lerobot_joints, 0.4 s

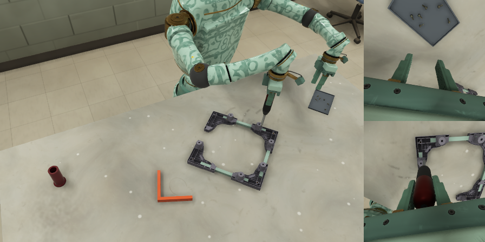R joints 98 26 -70 85 138 -139 -106, 561 -141 218, -1 -1 -100, 60 -80 0, 32. L joints 78 41 -60 88 117 -109 -52, 578 211 111, 4 -27 -96, 78 -59 20, 46. Torso joints 235. Base. Camera 1024 -966 1086, -51 42 -75, 63 78 0
{"right_j1.pos": 98.4, "right_j2.pos": 26.2, "right_j3.pos": -70.0, "right_j4.pos": 85.0, "right_j5.pos": 138.2, "right_j6.pos": -139.3, "right_j7.pos": -106.0, "right_grip.pos": 29, "left_j1.pos": 77.8, "left_j2.pos": 41.1, "left_j3.pos": -59.7, "left_j4.pos": 87.7, "left_j5.pos": 116.5, "left_j6.pos": -109.3, "left_j7.pos": -52.1, "left_grip.pos": 42, "t1.pos": 234.9, "forward.pos": 0.0, "left.pos": 0.0, "turn_left.pos": 0.0}

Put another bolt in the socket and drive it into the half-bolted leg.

{"right_j1.pos": 98.5, "right_j2.pos": 26.2, "right_j3.pos": -70.0, "right_j4.pos": 85.0, "right_j5.pos": 138.4, "right_j6.pos": -139.3, "right_j7.pos": -106.0, "right_grip.pos": 0, "left_j1.pos": 75.1, "left_j2.pos": 37.2, "left_j3.pos": -56.4, "left_j4.pos": 80.6, "left_j5.pos": 111.3, "left_j6.pos": -116.5, "left_j7.pos": -95.7, "left_grip.pos": 42, "t1.pos": 235.0, "forward.pos": 0.0, "left.pos": 0.1, "turn_left.pos": 0.0}
